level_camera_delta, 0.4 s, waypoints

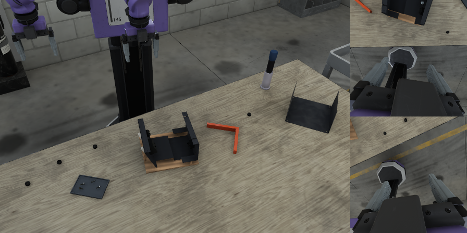R -462 568 926, 0 100 0, -96 0 -30, 94. L -115 598 967, 0 100 0, -95 0 -30, 94. Base. Camera 919, 1 68 73, 100 -1 0

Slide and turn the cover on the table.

R519500491500495500500 L517500505500495500500 B603509605
